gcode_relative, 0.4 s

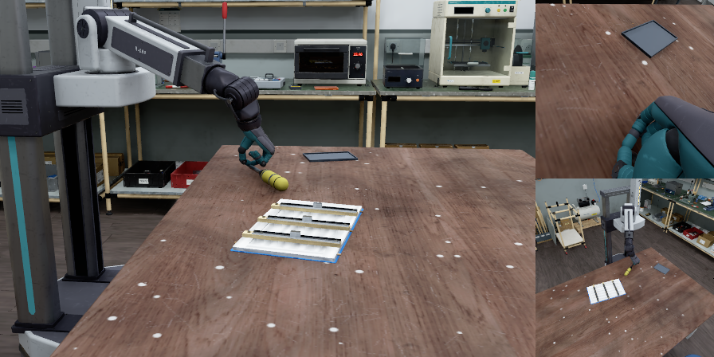R 496 -195 771, -38 3 -92, 80 52 -31, 0, tips 19 43 104, 20 53 102, 7 33 70, -8 29 64, -17 31 57. Base. Camera 720 -1754 1165, -11 96 -26, 99 11 0

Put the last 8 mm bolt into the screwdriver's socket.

G91 G1 X2.3 Y1.0 Z-0.1 A4.6 B-7.8 C-0.4 S0.0
M100 (thumb) 0.3 1.0 -1.0
M100 (middle) -0.5 0.0 3.1
M100 (ring) 0.1 0.5 2.7
M100 (little) 0.0 0.0 1.5
